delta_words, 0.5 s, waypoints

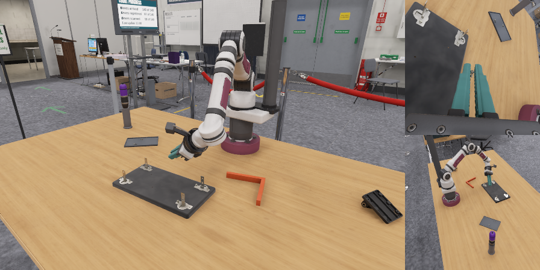R -97 370 744, -50 57 65, 37 -53 76, 6. Camera 1232, 0 38 93, 100 0 0

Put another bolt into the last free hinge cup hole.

R right 45 down 5 near 110 tipnear 8 ccw 11 tipleft 29 close 6
